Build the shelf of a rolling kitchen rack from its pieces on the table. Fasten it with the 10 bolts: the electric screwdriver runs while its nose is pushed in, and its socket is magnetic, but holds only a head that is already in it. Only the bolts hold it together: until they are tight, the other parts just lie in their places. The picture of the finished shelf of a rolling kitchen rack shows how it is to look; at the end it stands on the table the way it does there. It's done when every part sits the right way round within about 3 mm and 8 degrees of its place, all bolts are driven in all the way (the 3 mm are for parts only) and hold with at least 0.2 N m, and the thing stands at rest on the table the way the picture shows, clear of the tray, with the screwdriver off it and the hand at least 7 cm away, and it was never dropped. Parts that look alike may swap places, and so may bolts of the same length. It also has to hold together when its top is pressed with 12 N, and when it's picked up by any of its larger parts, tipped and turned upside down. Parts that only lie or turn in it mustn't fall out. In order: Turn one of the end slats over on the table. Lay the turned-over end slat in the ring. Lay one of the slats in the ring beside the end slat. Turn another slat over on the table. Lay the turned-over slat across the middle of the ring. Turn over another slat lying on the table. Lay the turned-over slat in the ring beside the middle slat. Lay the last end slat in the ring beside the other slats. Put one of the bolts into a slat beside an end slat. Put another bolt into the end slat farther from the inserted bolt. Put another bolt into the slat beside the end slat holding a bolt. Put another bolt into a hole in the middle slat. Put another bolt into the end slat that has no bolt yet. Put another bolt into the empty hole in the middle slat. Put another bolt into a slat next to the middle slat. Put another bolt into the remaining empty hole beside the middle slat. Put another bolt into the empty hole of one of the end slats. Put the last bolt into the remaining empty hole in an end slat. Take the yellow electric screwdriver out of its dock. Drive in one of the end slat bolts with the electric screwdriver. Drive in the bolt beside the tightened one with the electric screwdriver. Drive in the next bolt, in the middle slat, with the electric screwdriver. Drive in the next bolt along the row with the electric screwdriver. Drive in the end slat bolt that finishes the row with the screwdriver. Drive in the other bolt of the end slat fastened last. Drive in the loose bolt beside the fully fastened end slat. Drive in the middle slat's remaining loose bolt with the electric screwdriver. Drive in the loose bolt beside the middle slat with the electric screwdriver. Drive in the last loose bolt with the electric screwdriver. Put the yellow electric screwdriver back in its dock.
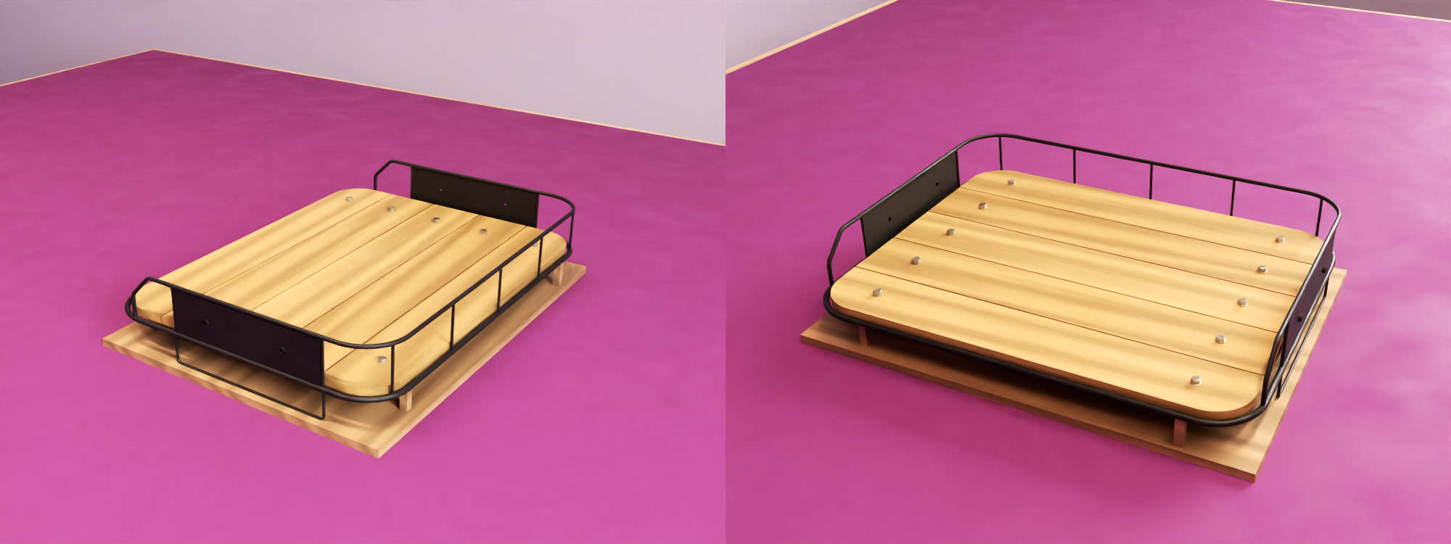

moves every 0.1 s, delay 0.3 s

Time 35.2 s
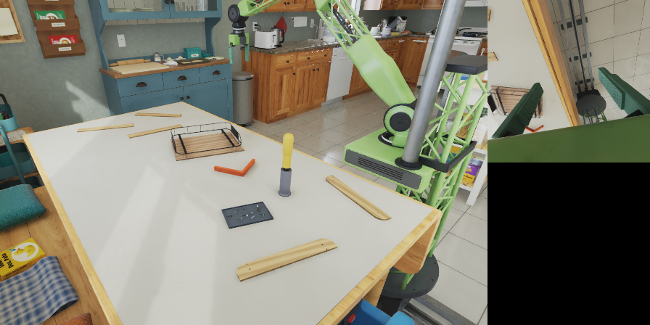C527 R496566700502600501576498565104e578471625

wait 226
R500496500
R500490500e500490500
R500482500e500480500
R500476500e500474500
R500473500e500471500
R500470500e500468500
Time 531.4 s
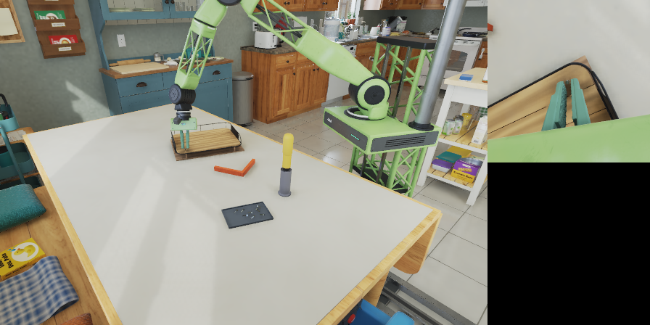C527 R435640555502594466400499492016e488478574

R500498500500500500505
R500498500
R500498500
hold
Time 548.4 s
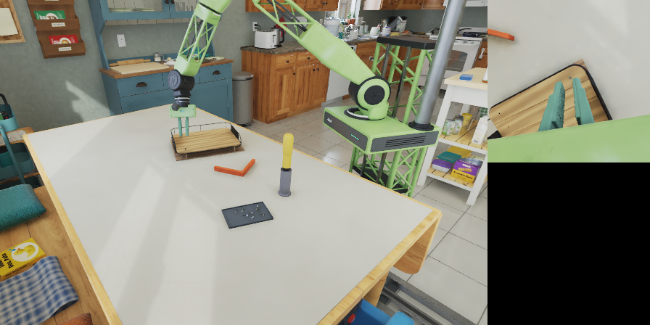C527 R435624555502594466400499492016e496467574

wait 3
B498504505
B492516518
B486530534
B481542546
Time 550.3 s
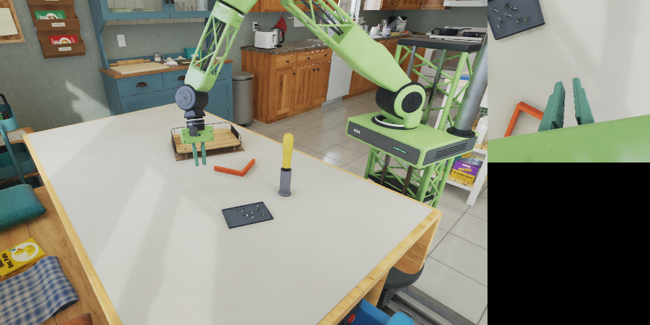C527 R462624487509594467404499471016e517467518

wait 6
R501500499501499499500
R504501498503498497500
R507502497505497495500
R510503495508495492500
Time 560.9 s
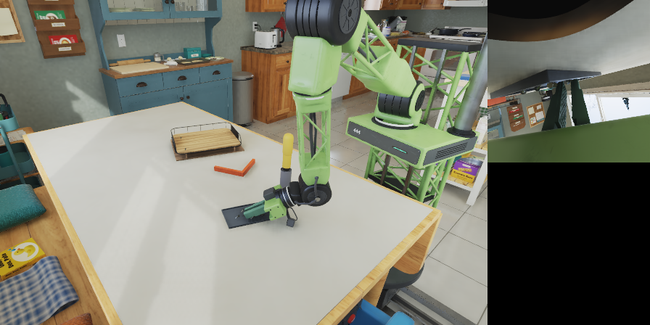C527 R497645446414549510488499401010e542498430

hold
hold
hold
hold
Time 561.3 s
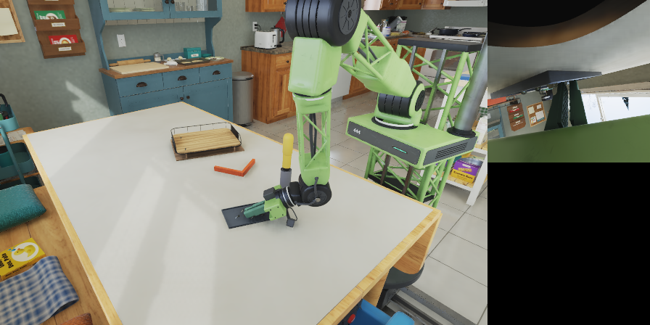C527 R497645446413549511488500401006e541498429

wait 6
R500502499
R500501499
R500500499
R500498499
R499493500
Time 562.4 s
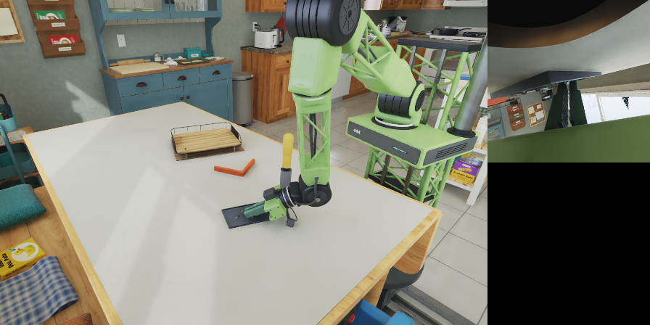C527 R497645446413549511488499401006e542498429

R499486501
R500475501
R501463500
R501456500
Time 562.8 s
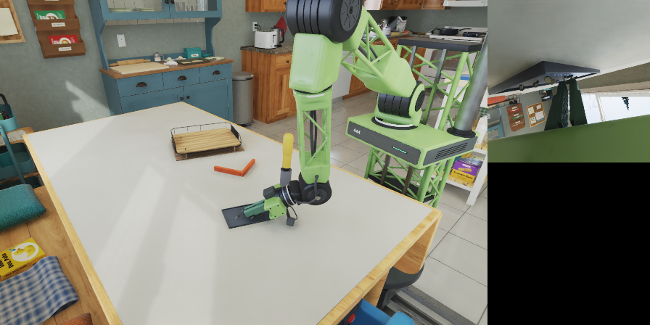C527 R497643446414549510488499401006e542496430

R500453500
R500453500
R501454500
R501455500
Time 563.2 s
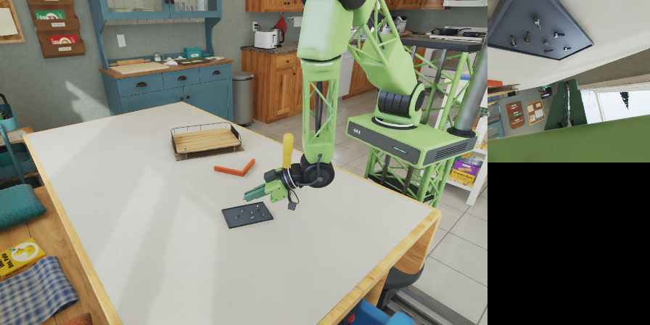C527 R497626446414549510488499401006e548481436

R501454499
R500454500
R500456500
R499462501
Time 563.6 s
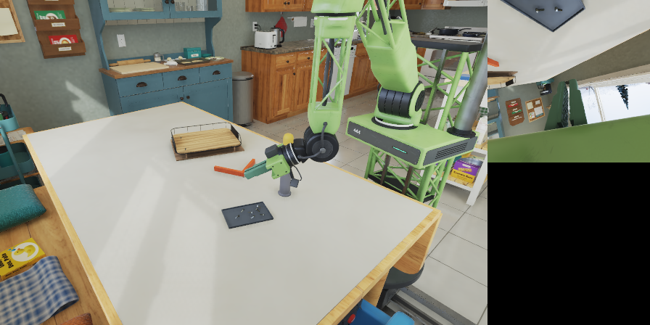C527 R498606446413549510488500401006e559461446

R499471500
R499483500
hold
R500499500
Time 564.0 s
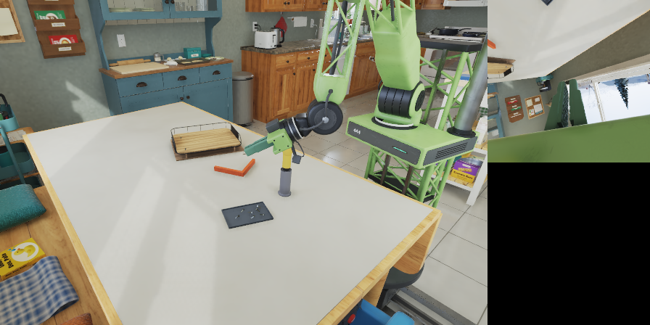C527 R498588446413549511488500401006e570445457

hold
hold
hold
hold
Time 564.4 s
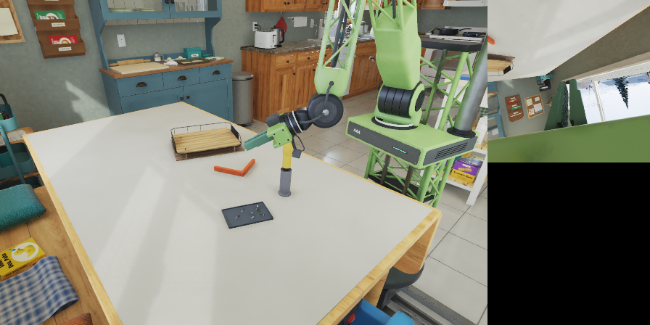C527 R497585446413549511488500401006e573441460

hold
B500500499
B499504490
B497511476
B495519460
B493526447
B491530437
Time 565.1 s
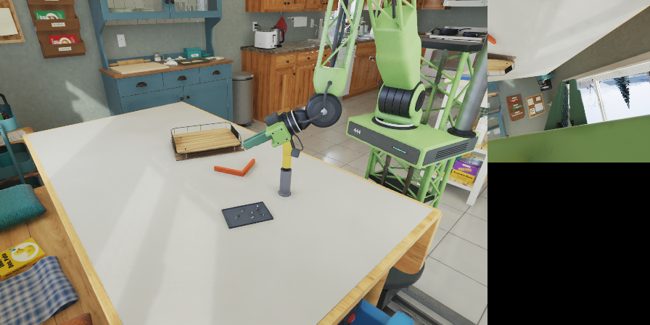C527 R496585449414549512486500401006e572441461

B488532432
B486531431
R500499500 B486529433
B487526440
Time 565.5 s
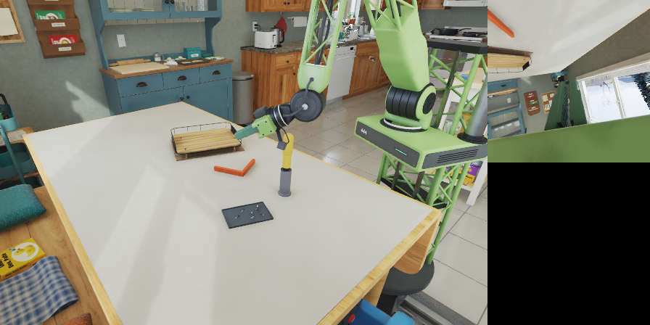C527 R490585473418549529467500406006e566441471

R500500500 B488520451
B490514464
B494507480
hold
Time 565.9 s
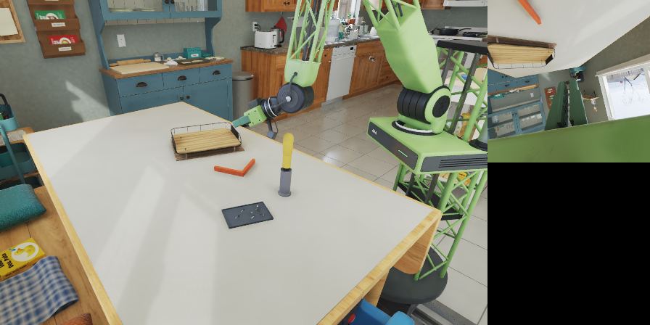C527 R490585498424549543450500413006e565441482

hold
hold
hold
hold
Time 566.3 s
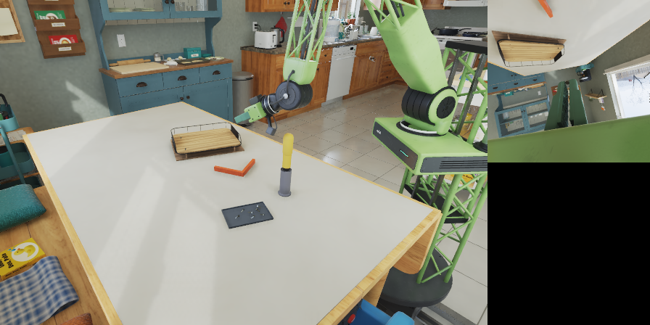C527 R491585503426549546447500415006e565441484

hold
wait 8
R498501503500502499500
R496503506499506499500
R494506511498510498500
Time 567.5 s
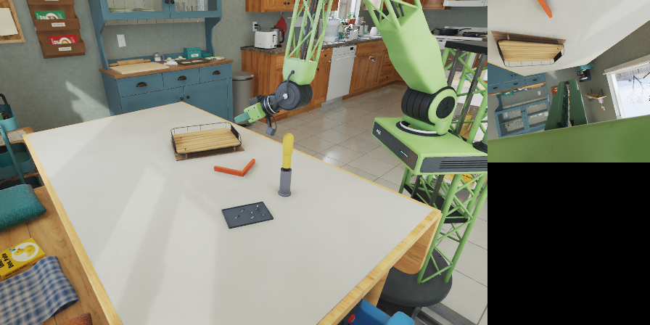C527 R491585503426549546447500415006e565441484

R492508515498514496500
R490509517498516496500
R490510517497517496500
R490510518496517496500
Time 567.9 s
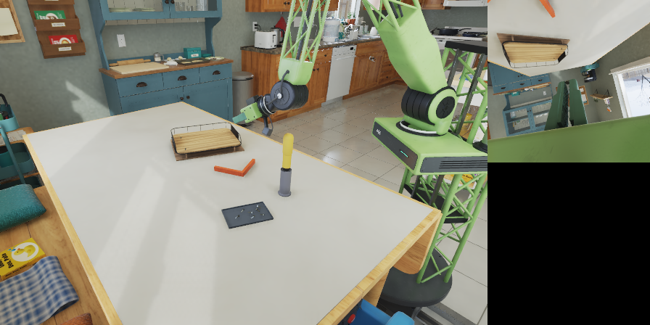C527 R489586506431551551440499420006e564442484

R490510518495517496500
R489510517495516496500
R490510517494516496500
R490510516493516496500
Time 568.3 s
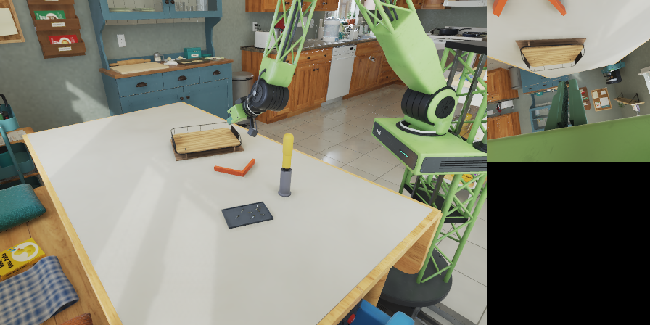C527 R485590514449557564422501437006e558446487

R490511515493516497500
R490511515493515497500
R489511515492515498500
R489511516491515499500
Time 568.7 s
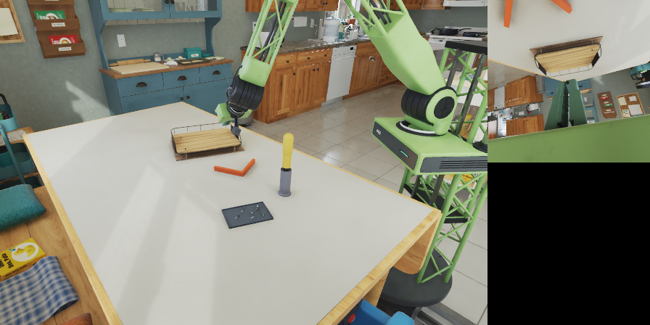C527 R480596522471567569408501461006e551452493

R488511515491515499500
R488510514491515499500
R488510514490514499500
R487511514490514500500
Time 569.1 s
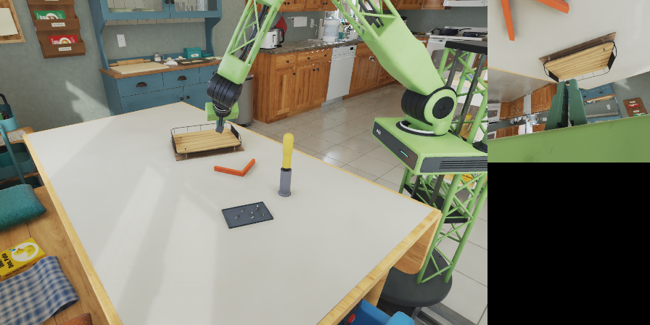C527 R476600528487574565402501480006e546455499

R487510513490514501500
R486511511489514502500
R487511512489514503500
R486511513489514503500
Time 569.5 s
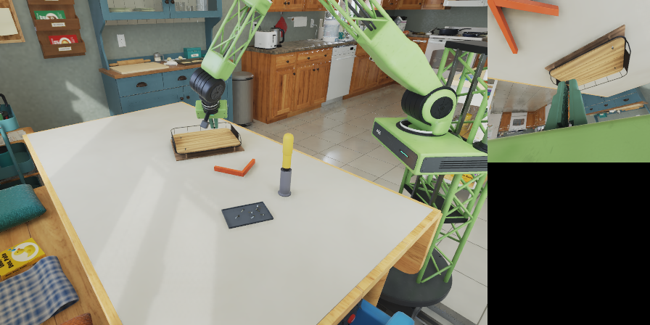C527 R471604535502583555400500502006e540460508

R486511513490514503500
R486511513490514504500
R485511512489513505500
R485510513489513506500
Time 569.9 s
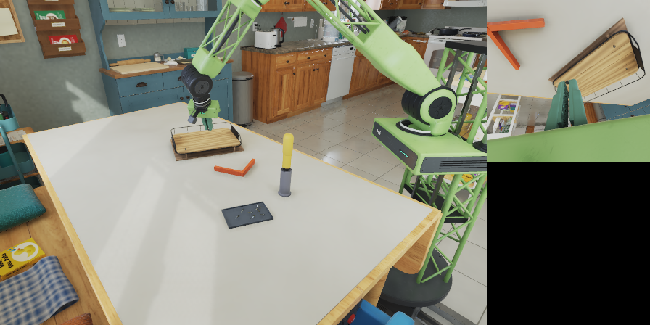C527 R465609540509591540403499523006e536465518

R485509513490513506500
R484510513490513506500
R483510513490513507500
R482509513491513508500
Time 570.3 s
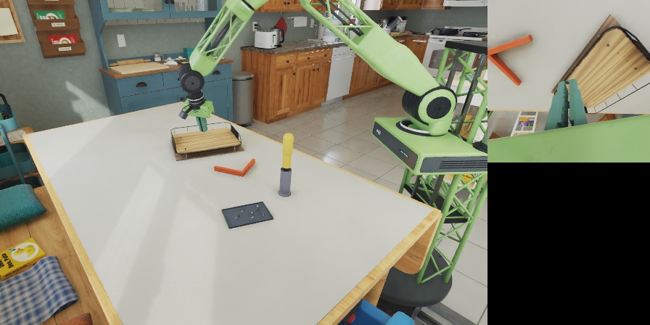C527 R458614546509597524410498543006e533469528

R483508513491514508500
R483509513491514508500
R482510513492513509500
R482509513492513509500
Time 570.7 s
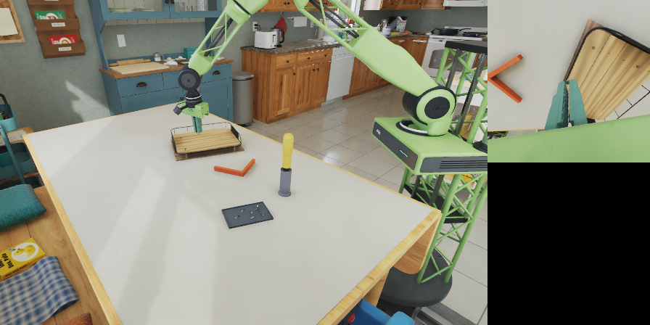C527 R451618551503600508420497560006e530473538

R482508514493513509500
R482507515493513509500
R482508516493514510500
R482509516494514510500
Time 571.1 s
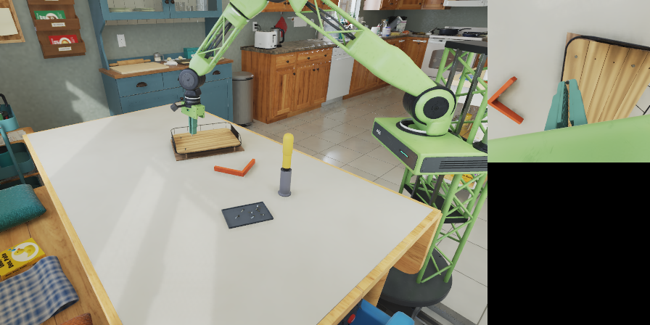C527 R442622557489599495437497577006e529477548

R482509514495513509500
R486512511496509507500
R491516508498506505500
R495516503499503502500
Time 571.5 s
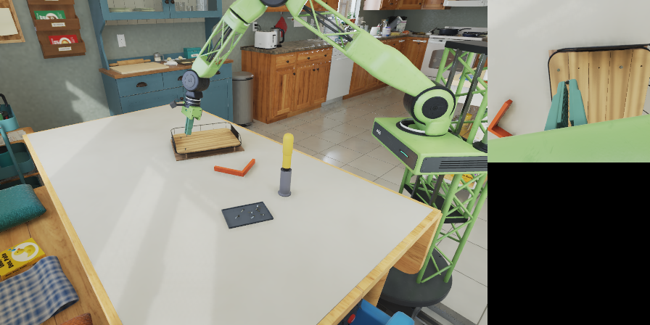C527 R434626564474596489454498589006e528481555

R499511500
R500505500
R501503500
hold
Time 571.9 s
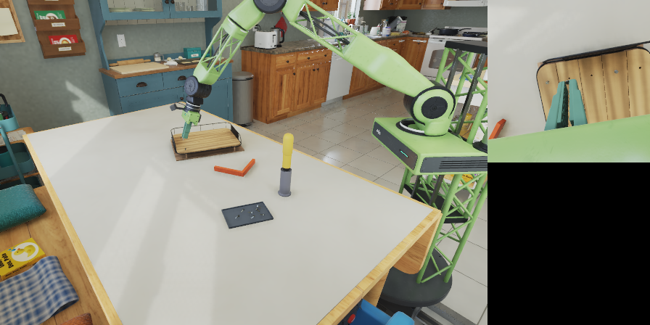C527 R431632566468594488461499592006e525486557

hold
hold
hold
hold
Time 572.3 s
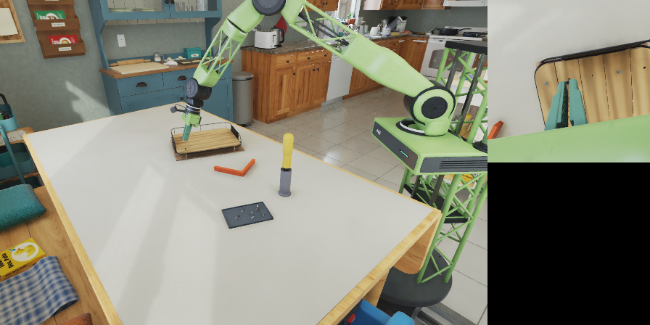C527 R431633567468594488461499592006e525486557

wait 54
R500501500
R499502499
R499504499
R500506499
R501507499
R500507499
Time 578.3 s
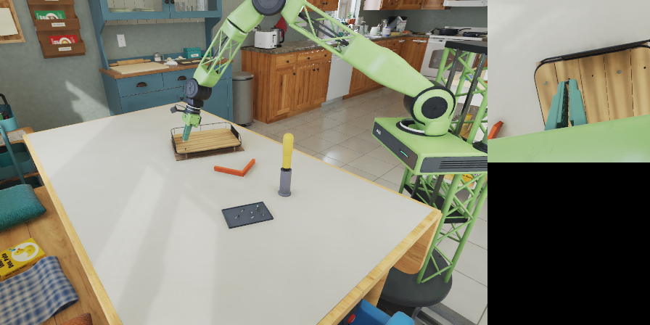C527 R431634566468594488461499592006e525487557

R500505500
R500503500
R500501500
hold
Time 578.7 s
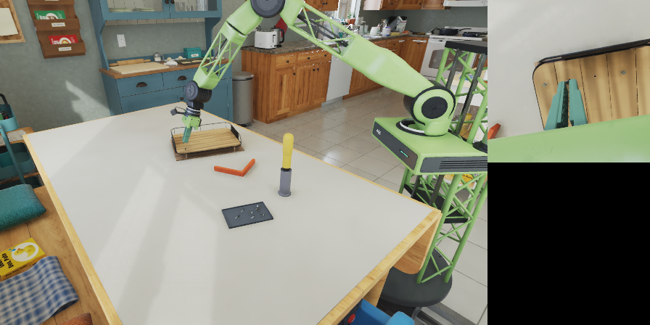C527 R431636566468594488461499592006e524488557

hold
R500500500
hold
hold
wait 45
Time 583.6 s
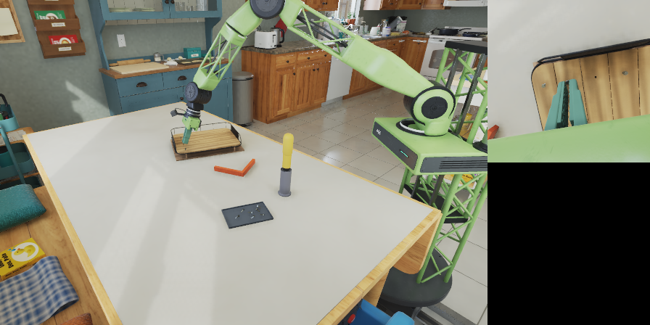C527 R431637566468594488461499592006e524489557

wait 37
R500501501
hold
hold
hold
hold
hold
hold
hold
hold
hold
hold
hold
hold
hold
hold
hold
hold
hold
hold
hold
hold
hold
hold
hold
hold
hold
hold
hold
hold
hold
hold
R500502500
R500504500
R500505500
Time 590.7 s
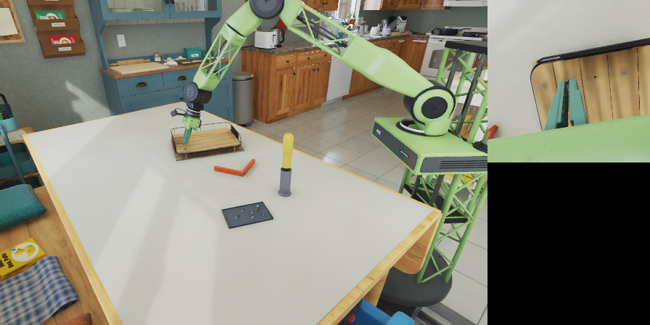C527 R431638566468594488461499592006e524489557

R500503500
hold
hold
hold
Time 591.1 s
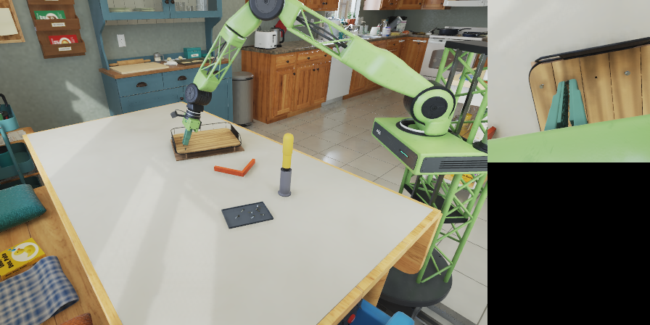C527 R431639566468594488461499592006e523490557

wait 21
R500500500500501500514
R500500500500501500505
hold
hold
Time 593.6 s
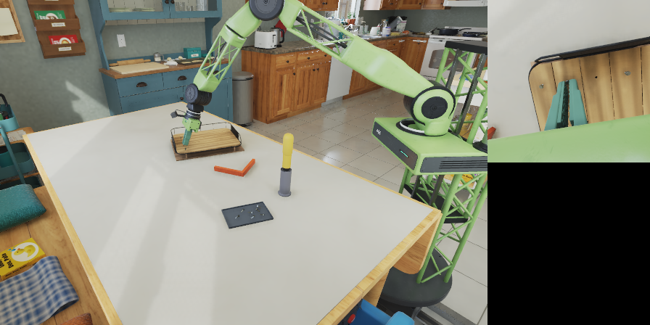C527 R431639566468594488462499592009e523490557

hold
hold
R500499500500500500505
R500498500
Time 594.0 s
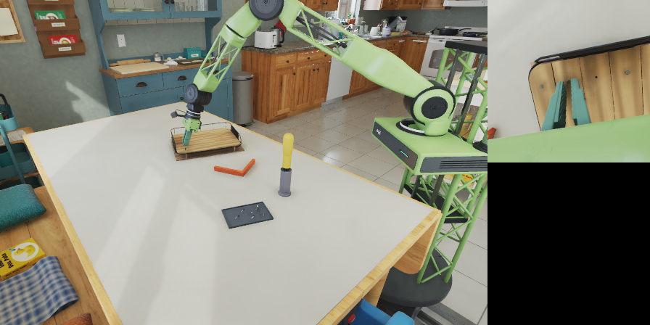C527 R431639566468594488462499592011e523490557

R500497500
hold
hold
hold
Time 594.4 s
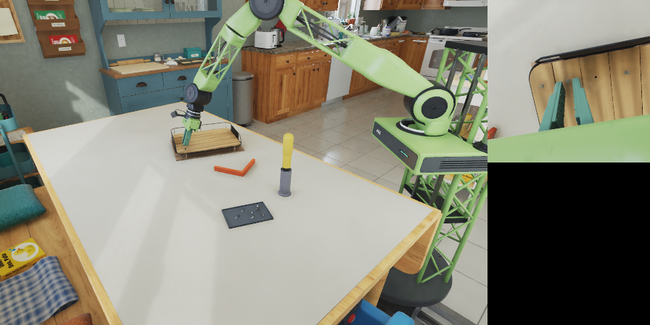C527 R431639566468594488462499592016e523490557

hold
hold
hold
hold
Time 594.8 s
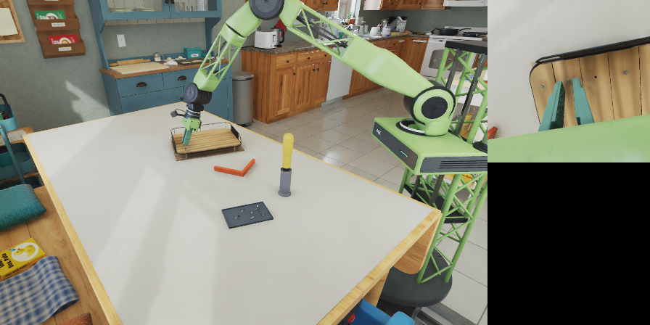C527 R431638566468594488462499592016e523490557

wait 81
R500493500
R499483500
R503475495498501499500
R509473487496502497500
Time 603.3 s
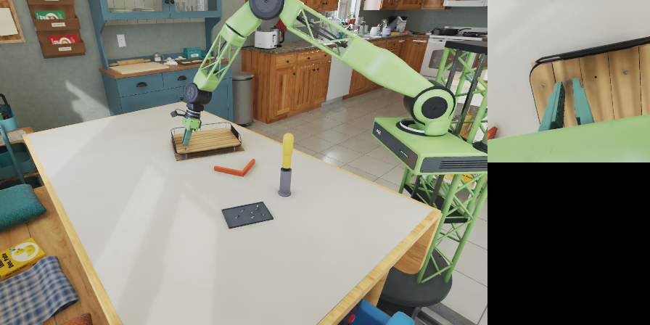C527 R431637566468594488462499592016e524489557

R516479477494505494500
R523487468491507491500
R527494463490509488500
R530494461490509488508
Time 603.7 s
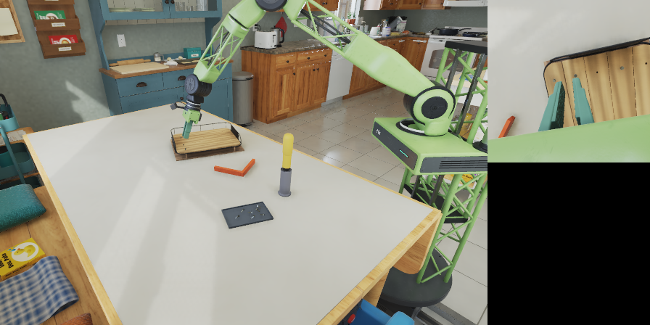C527 R433628563470594485464503593016e527483556

R530494460490509487500
R530495461490509487512
R529496462491509487500
R529496461491509486500
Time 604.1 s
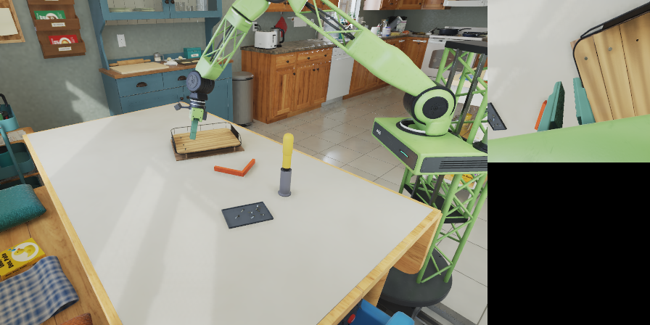C527 R446625547483595475479521595024e530476550

R529498460492509485500
R530499462493509485500
R529499462493508485500
R529499462493508485500
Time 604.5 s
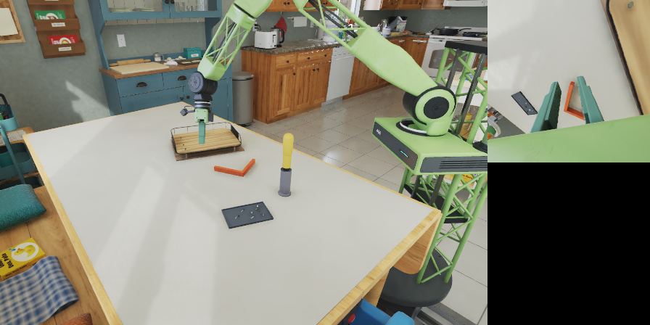C527 R459623530498593464498535593030e531473543

R528500463494509485500
R528499463495509484500
R528500463495508484500
R528500463496507484500
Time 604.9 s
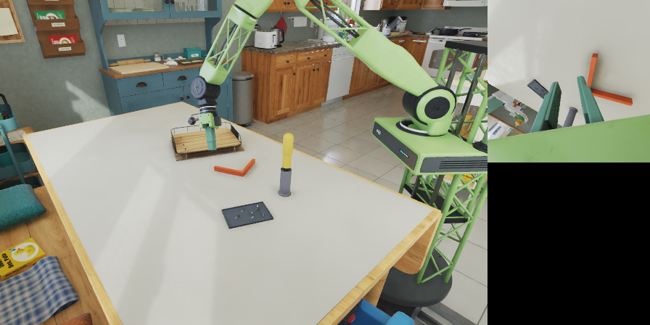C527 R472622513513589455519542589030e531472537

R529501463496507483500
R529501463497508483500
R529503464497508483500
R529503463498507483500
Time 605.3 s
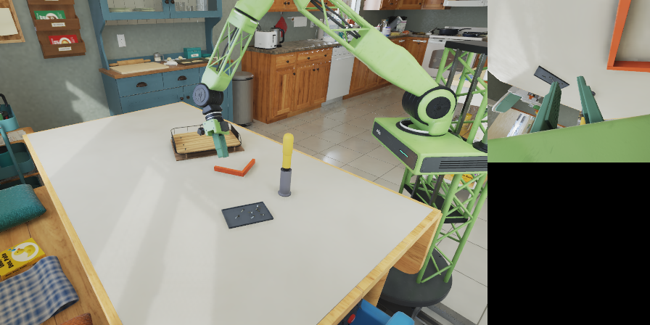C527 R484622497527581448539540583030e530473529

R528506462498506483500
R528507461499506483500
R527511463499506483500
R526515464500506483500
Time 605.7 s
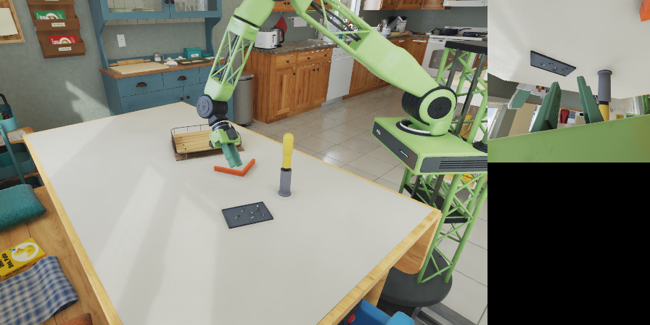C527 R499624479541570442559528576030e527477518

R525518466500505483500
R525520467500505484500
R520523473500504487500
R515524481501503490500
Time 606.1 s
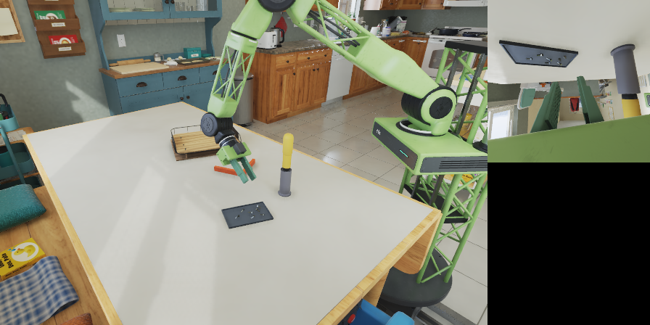C527 R511630463552558438571511570030e522486508

R508519490
R503513497
R500507500
hold
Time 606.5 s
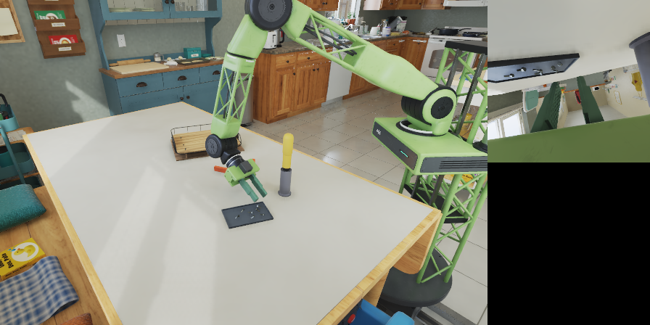C527 R517638455558551436575499567030e518495502

R500501500
hold
R500500500500500499500
hold
